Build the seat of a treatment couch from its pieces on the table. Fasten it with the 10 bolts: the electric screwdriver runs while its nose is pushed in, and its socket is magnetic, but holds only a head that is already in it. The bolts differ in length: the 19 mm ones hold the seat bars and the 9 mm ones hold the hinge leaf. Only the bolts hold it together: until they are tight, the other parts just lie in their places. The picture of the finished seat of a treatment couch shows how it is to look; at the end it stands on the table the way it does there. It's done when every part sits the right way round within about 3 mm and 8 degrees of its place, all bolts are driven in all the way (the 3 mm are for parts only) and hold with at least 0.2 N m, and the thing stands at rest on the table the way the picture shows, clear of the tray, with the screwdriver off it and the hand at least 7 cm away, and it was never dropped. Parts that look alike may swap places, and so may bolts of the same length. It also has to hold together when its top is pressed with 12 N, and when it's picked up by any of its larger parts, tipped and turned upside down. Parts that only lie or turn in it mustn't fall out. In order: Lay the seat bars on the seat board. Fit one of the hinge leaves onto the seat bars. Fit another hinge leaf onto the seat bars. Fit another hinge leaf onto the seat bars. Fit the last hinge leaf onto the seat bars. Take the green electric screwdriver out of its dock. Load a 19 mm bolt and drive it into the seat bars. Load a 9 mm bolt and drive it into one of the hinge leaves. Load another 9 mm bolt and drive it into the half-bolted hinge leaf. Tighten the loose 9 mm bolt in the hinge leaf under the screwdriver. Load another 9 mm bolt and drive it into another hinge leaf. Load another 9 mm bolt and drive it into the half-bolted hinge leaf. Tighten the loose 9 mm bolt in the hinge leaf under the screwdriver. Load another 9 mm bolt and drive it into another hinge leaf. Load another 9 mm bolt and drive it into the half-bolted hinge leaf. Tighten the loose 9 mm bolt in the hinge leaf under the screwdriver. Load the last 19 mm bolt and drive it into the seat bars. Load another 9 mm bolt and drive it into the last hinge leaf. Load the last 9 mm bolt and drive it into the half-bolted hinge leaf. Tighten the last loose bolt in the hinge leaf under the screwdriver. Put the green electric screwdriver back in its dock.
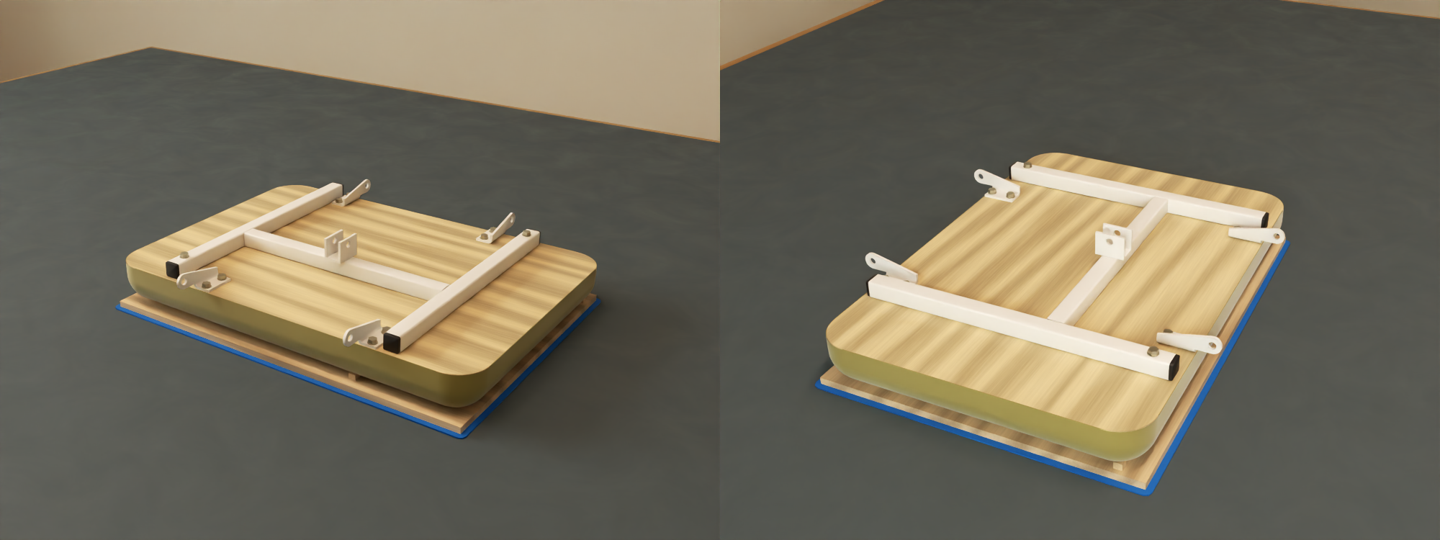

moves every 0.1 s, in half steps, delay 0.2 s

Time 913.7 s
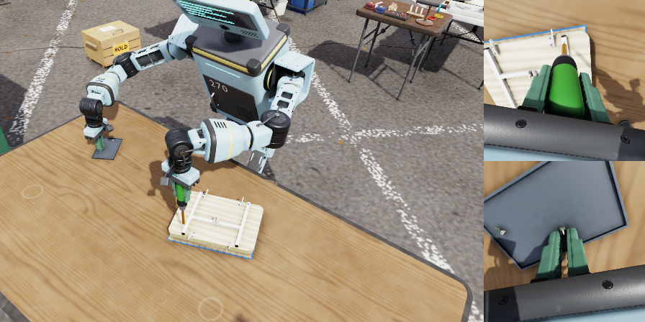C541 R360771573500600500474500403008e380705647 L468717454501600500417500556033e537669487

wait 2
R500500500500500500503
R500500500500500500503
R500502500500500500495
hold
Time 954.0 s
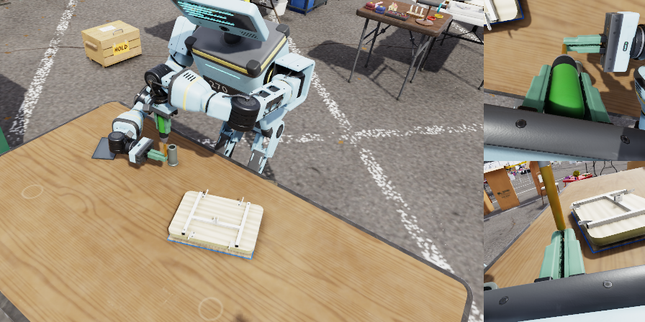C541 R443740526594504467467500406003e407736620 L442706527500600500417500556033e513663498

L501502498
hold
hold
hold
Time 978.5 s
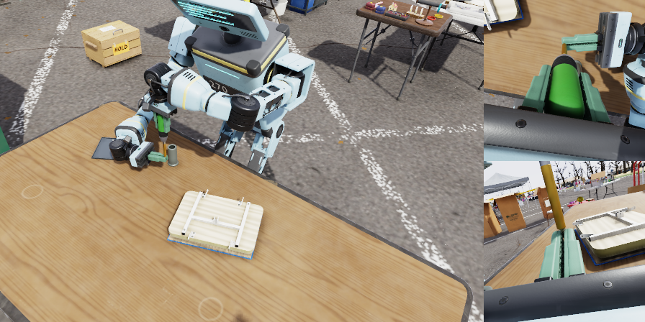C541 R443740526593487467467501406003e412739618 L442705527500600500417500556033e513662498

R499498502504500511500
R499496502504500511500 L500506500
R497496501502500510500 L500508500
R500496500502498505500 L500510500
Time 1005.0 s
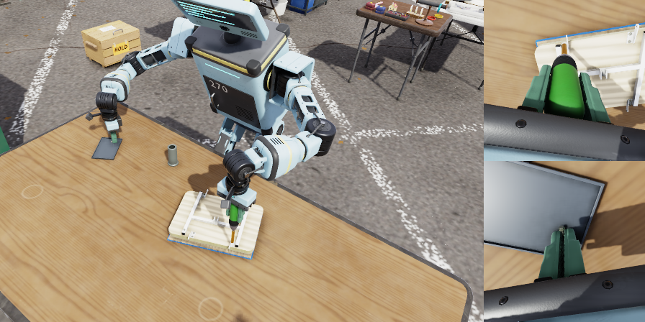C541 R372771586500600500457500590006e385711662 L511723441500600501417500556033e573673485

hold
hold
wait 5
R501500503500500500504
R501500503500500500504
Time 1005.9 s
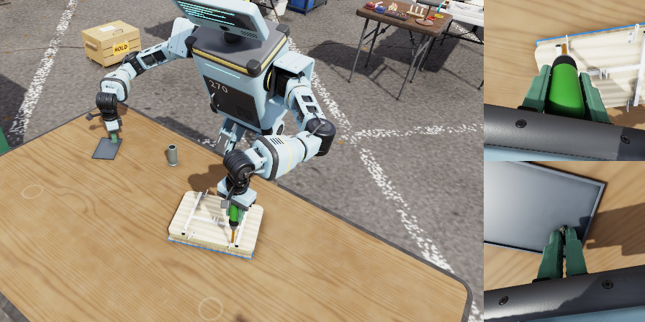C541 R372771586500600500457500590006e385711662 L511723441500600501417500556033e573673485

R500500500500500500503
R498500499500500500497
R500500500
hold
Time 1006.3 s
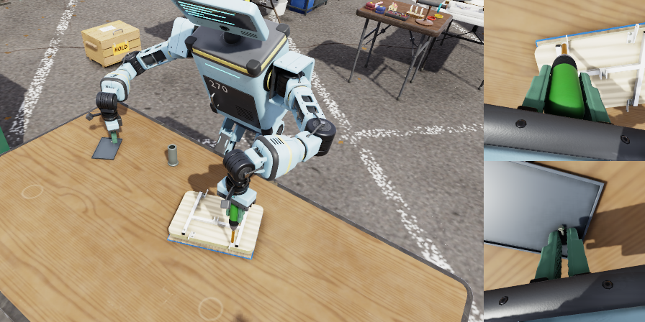C541 R373771586500600500457500590003e386711662 L511723441500600501417500556033e573673485

hold
hold
hold
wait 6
R500500500500500500505
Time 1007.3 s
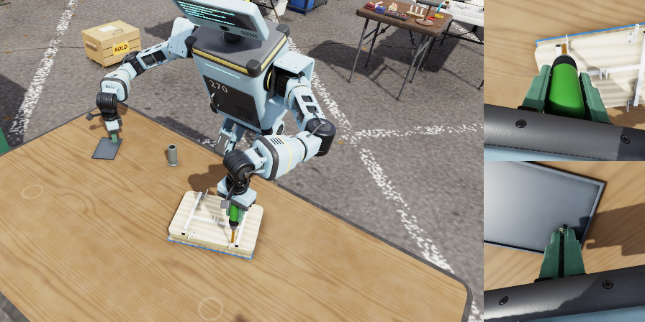C541 R373771586500600500457500590003e385711662 L511723441500600501417500556033e573673485

hold
hold
hold
hold
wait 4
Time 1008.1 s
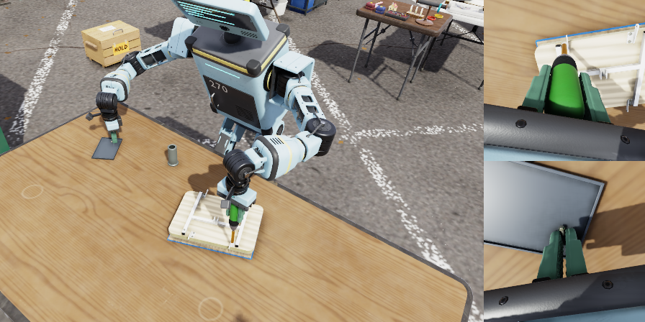C541 R373771586500600500457500590006e385711662 L511723441500600501417500556033e573673485

hold
hold
hold
hold
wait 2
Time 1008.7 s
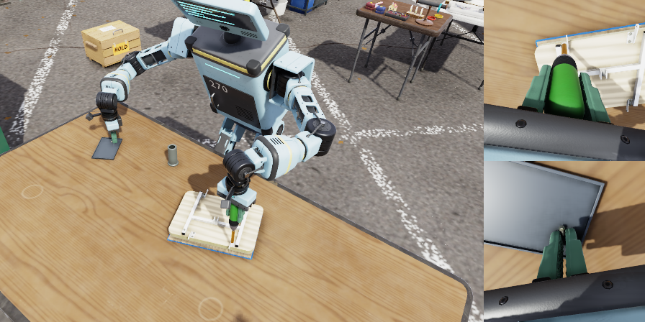C541 R373771586500600500457500590006e385711662 L511723441500600501417500556033e573673485

R500500500500500500497
hold
hold
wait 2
R499500502500500500508
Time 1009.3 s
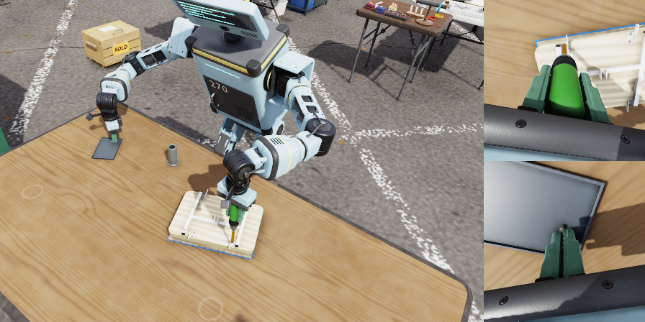C541 R373771586500600500457500590002e385711662 L511723441500600501417500556033e573673485

hold
R500500500
hold
hold
hold
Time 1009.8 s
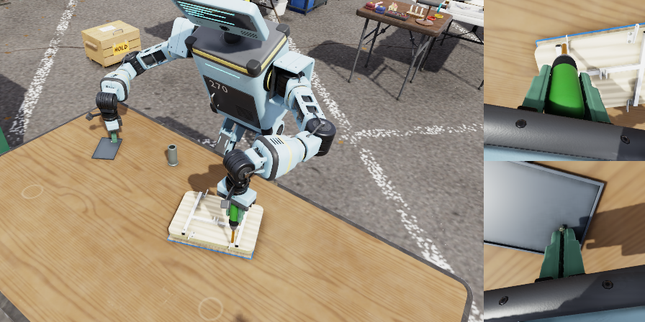C541 R373771586500600500457500590002e386711662 L511723441500600501417500556033e573673485

hold
hold
hold
hold
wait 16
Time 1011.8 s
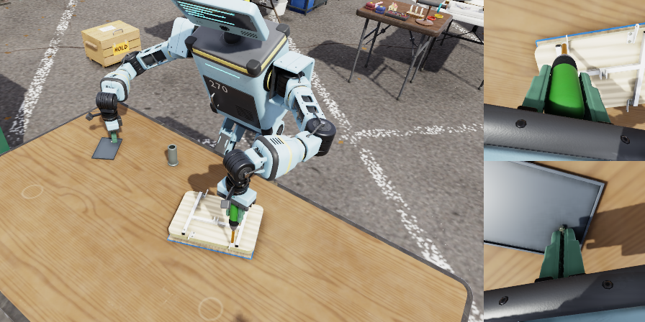C541 R373771586500600500457500590002e385711662 L511723441500600501417500556033e573673485

hold
hold
hold
hold
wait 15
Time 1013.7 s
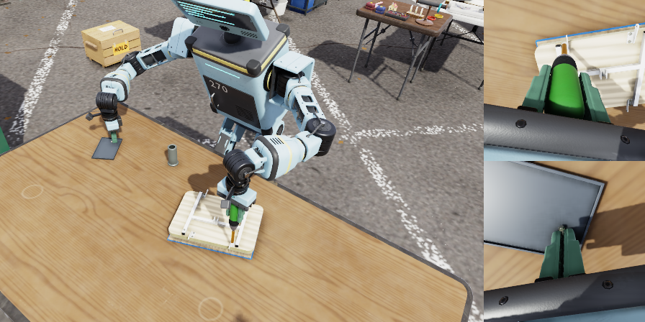C541 R373771586500600500457500590002e385711662 L511723441500600501417500556033e573673485

hold
hold
hold
hold
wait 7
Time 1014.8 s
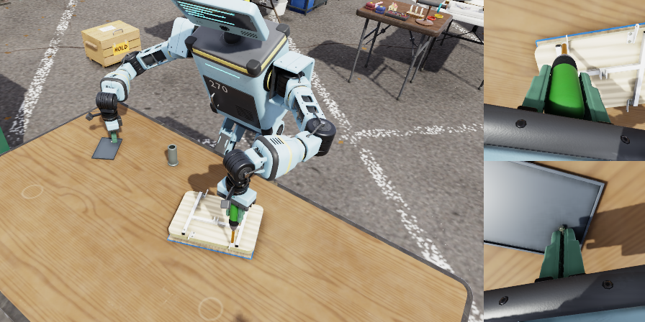C541 R373771586500600500457500590002e385711662 L511723441500600501417500556033e573673485

hold
hold
hold
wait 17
L499500502
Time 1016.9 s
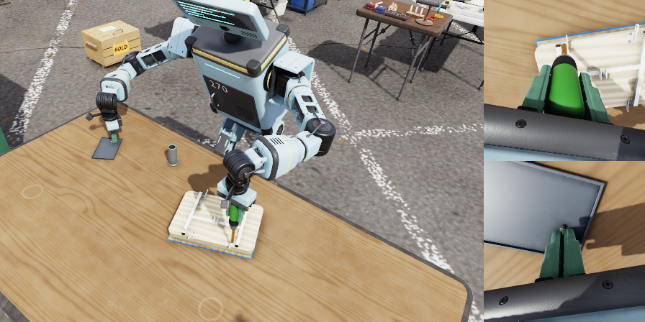C541 R373771586500600500457500590002e385711662 L511723441500600501417500556033e573673485

L500504504
L504508506
L505512504
L503512503
L499508502
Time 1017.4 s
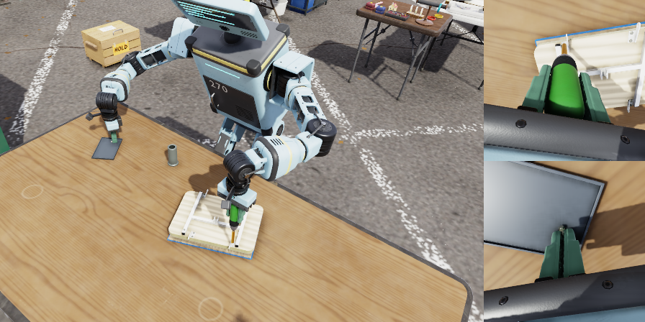C541 R373771586500600500457500590002e385711662 L511725442500600501418500557033e574673486

L498504499
L500502500
L500502500
L500504500
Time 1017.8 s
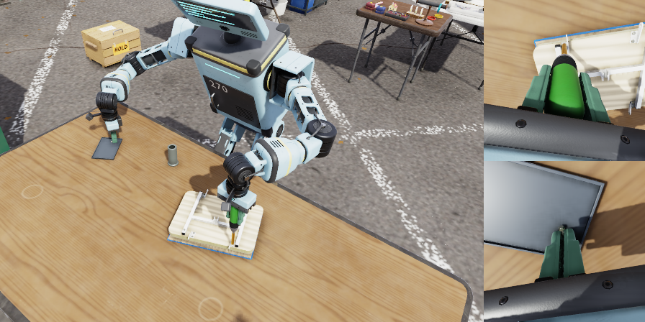C541 R373771586500600500457500590002e385711662 L511727442500600501418500557033e574674486

L500506500
L500504500
hold
hold
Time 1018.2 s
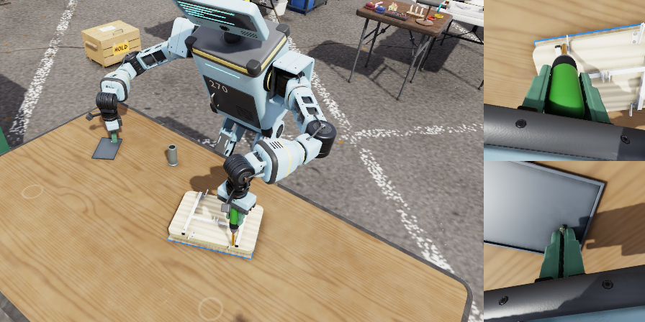C541 R373771586500600500457500590002e385711662 L511728442500600501417500556033e574675486

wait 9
L502500501
L502502501
hold
L499500502
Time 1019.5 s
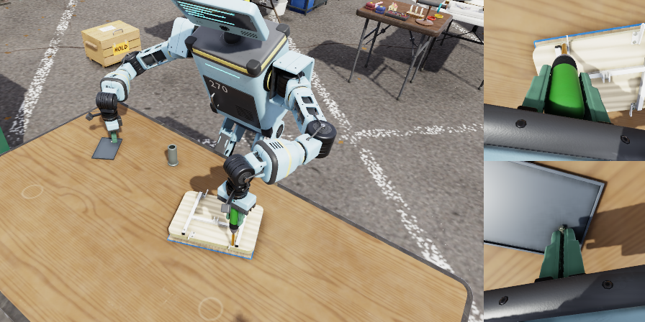C541 R373771586500600500457500590002e385711662 L511729442500600501417500557033e574675486

hold
hold
L500500500
hold
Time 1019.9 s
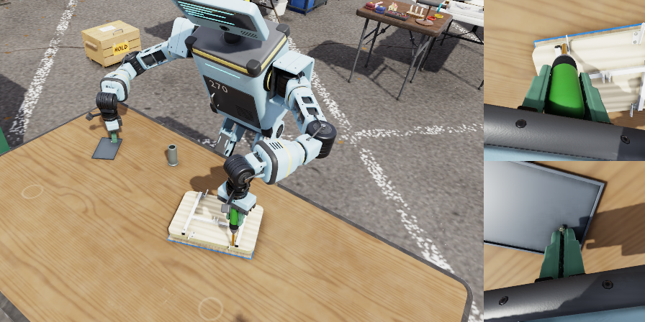C541 R373771586500600500457500590002e385711662 L511729442500600500418500557033e574675486

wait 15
R500494500
R500484500
R504468495499510497500
R512456488499524493500
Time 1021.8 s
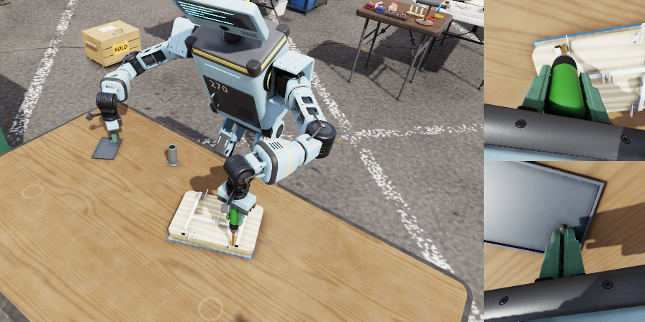C541 R373771586500600500457500590002e385711662 L511729442500600500417500556033e574675486

R524450476498542486500 L500504500
R534452467496558479500 L500506500
R542460464501568474500 L500508500
R545468463503570473500 L497510501
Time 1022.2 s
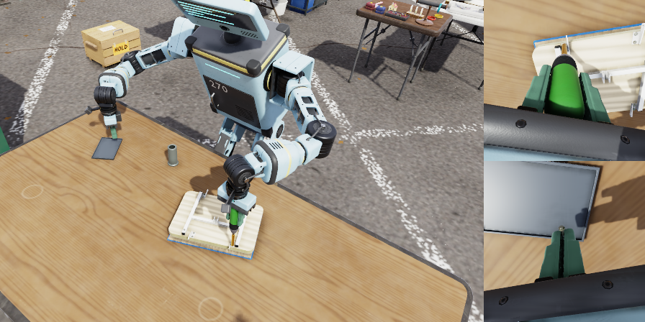C541 R376760583507600497480504598002e385711659 L511729442500600500417500556033e574675486

R546476461506572472500
R546484461509572469500
R546492461512570468500 L500508500
R546496461517570468500
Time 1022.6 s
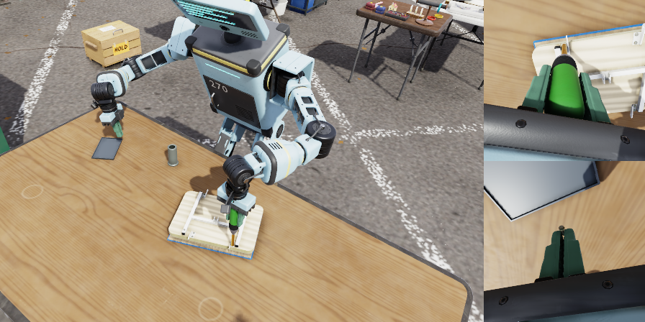C541 R385754576523597493527501596002e386715654 L511729442501600500417501556033e574675486

R542498460519570467500
R540498459521568468500 L500508500
R542498460524564465500
R546496461527562464500
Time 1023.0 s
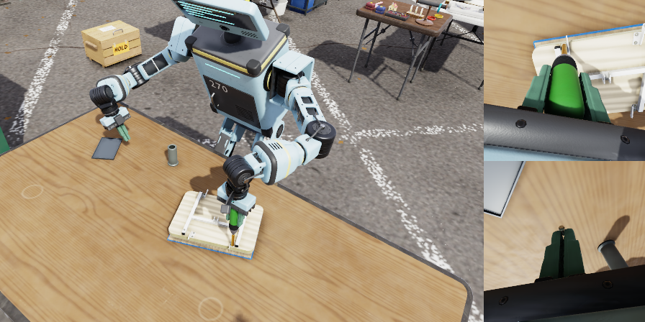C541 R396753566542589486574475563002e390723646 L511730442501600500417500556033e574675486

R546494461530562463500
R544494460532560462500
R542492460535558461500 L500508500
R542488460538556460500
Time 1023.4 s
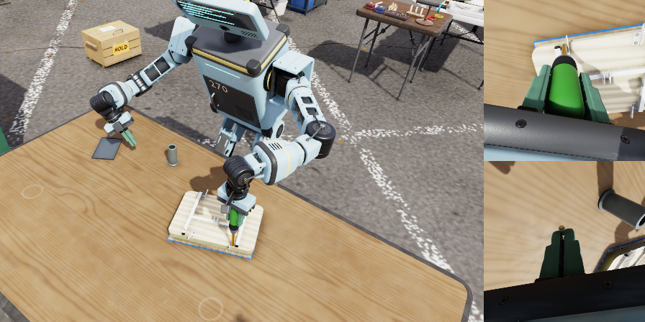C541 R406752558558579480582444515002e395729639 L511730442501600500417500556033e574676486

R541484461542552460500
R541484461543550458500
R541484461545548459500
R543482462547544458500
